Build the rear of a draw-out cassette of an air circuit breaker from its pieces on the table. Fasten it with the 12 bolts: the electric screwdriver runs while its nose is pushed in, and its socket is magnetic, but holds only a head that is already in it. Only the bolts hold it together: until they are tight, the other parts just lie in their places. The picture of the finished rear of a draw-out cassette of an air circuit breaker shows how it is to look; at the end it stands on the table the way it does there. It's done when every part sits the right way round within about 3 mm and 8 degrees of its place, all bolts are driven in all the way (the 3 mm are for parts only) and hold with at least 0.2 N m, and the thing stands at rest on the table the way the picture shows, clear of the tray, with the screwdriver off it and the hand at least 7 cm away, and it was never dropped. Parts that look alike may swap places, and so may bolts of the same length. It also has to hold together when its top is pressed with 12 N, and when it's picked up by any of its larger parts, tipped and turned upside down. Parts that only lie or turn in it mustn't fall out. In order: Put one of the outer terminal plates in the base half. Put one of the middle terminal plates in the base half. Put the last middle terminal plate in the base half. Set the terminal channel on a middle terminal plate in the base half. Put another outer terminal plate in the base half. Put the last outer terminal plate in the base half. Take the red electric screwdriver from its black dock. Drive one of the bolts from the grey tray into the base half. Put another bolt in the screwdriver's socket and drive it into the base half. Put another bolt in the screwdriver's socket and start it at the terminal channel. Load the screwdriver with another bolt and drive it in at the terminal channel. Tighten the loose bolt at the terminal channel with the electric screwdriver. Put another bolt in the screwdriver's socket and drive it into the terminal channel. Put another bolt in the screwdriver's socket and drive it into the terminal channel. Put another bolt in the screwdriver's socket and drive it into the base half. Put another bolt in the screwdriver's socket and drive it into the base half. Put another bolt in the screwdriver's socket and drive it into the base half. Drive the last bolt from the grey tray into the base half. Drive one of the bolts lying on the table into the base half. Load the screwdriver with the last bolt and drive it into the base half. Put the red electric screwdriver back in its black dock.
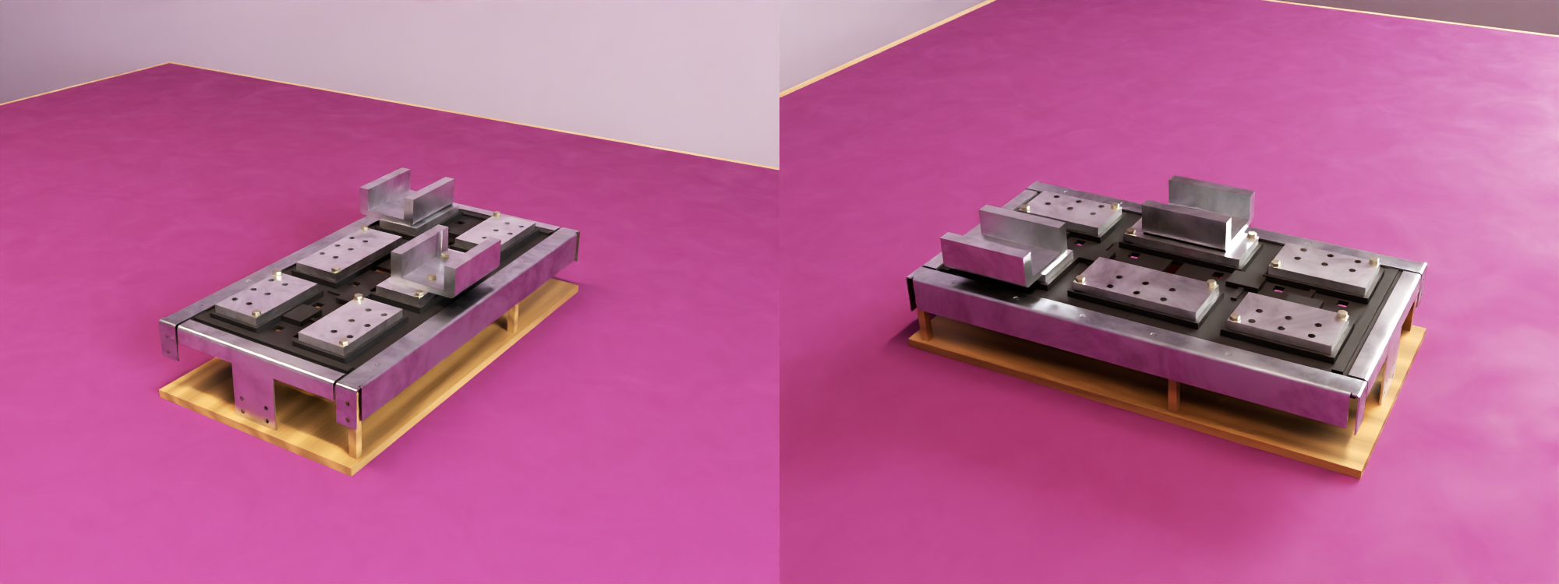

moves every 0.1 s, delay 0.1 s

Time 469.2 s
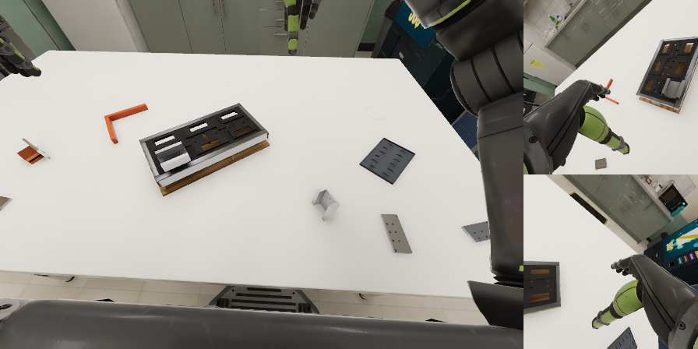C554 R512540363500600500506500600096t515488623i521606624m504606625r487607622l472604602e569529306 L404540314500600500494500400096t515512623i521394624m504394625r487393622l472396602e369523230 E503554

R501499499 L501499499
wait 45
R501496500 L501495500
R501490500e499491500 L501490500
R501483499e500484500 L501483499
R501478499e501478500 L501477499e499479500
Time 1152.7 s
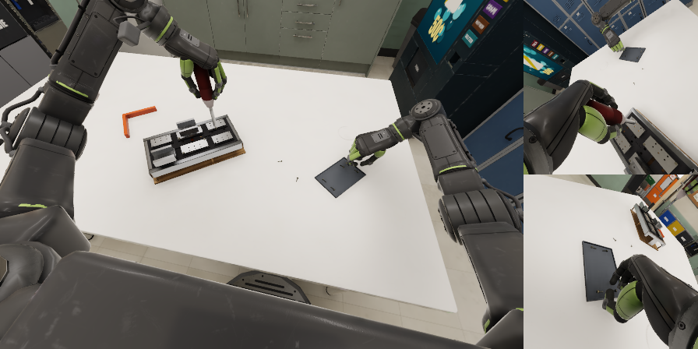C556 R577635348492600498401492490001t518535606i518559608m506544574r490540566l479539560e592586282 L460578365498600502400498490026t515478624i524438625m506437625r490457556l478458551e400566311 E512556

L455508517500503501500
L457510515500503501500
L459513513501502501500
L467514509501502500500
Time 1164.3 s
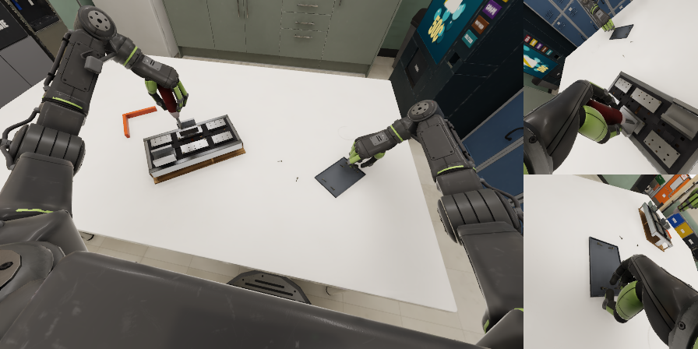C556 R578637347494600500401494486001t518535606i518559608m506544574r490540566l479539560e592586282 L430597376498600502400498496025t515478624i524439625m506438625r490457556l478458551e398572309 E512556

R500508496 L500505499t503471491
R499505498500499500500
R497503498
R496501499 L500505498t502471491
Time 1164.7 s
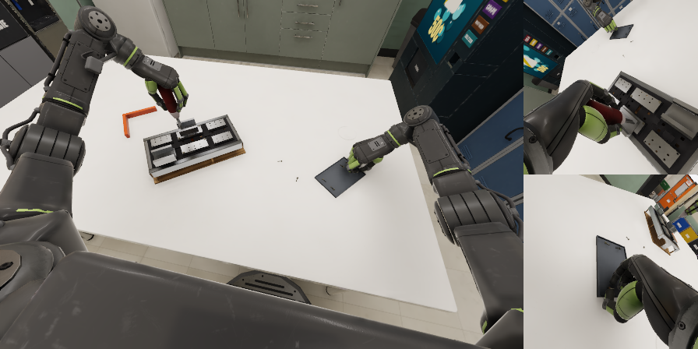C556 R577641346494600499402494481001t518535606i518559608m506544574r490540566l479539560e591587282 L430597376498600502400498496025t515478624i524439625m506438625r490457556l478458551e398572309 E512556

R495500499e500498500
R494500499 L500505499
R495499499
R495499498
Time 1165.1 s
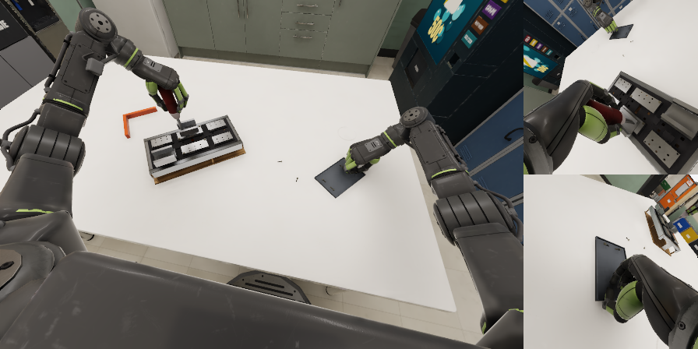C556 R575642346495600500402495481001t518535606i518559608m506544574r490540566l479539560e591588282 L430597376498600502400498496025t515478624i524439625m506438625r490457556l478458551e398573308 E512556

R495499498
R495499498
R495497498
R496494499500501500500t500498500i500501500 L500505499
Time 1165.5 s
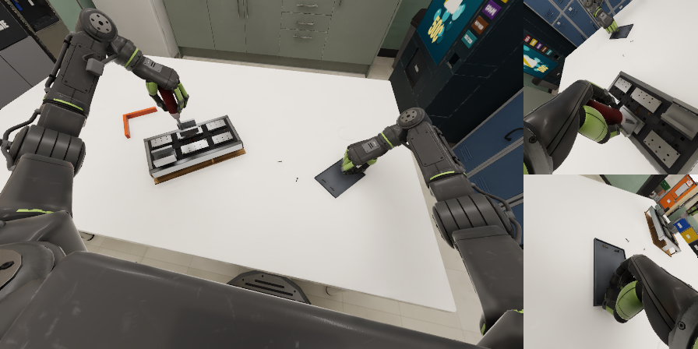C556 R573642345494600499402494481001t518535606i518559608m506544574r490540566l479539560e591589281 L430598376498600502400498496025t515478624i524439625m506438625r490457556l478458551e398573308 E512556

R499491502500505499500
R501489505500509497500 Li497516494m500511496
R503490506500511496500i500501500 Lt492472491
R503492506501511496500 Lt491472491
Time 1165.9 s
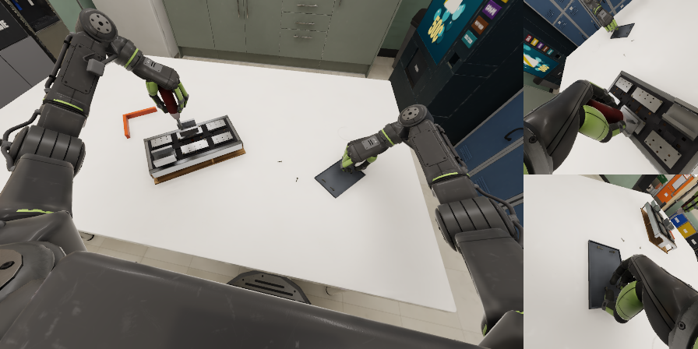C556 R572639346496600500401496488003t518533606i518560608m506544574r490540566l479539560e593589280 L430598376498600503400498495023t523477624i524438625m506439625r490457556l478458551e398573308 E512556

R502496504501507498500 L500505498
Lt492472491
Li497515495
Lt492472491
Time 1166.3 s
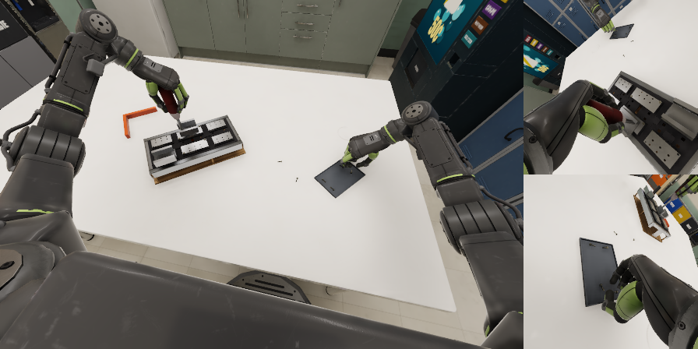C556 R573637348500600501400500498004t518533606i518561608m506544574r490540566l479539560e594590279 L430598376498600502400498496024t521478624i524439625m506438625r490457556l478458551e398573308 E512556

hold
Lt492472491
Lt492472491
Lt491472491
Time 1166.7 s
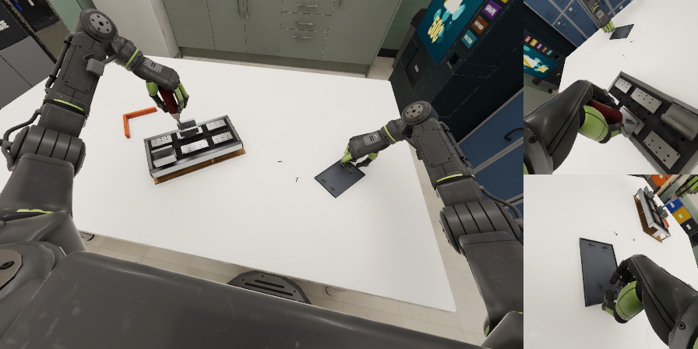C556 R573637348500600501400500498004t518533606i518561608m506544574r490540566l479539560e594590279 L430598376498600502400498496024t520478624i523439625m506438625r490457556l478458551e398573309 E512556

hold
hold
Lt491471491i498514495
hold
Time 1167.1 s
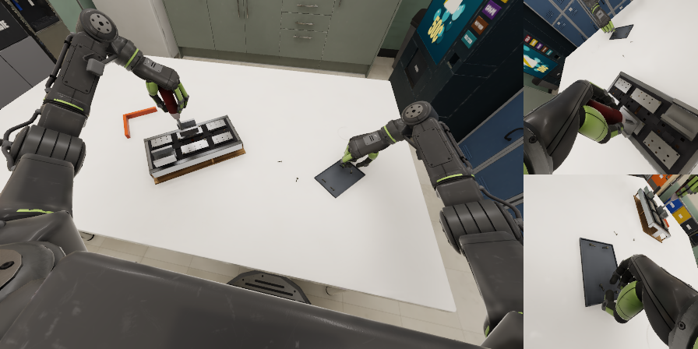C556 R573637348500600501400500498004t518533606i518561608m506544574r490540566l479539560e594590279 L430598376498600502400498496024t519478624i523439625m506438625r490457556l478458551e398573309 E512556

Lt490471491
hold
hold
R500501499
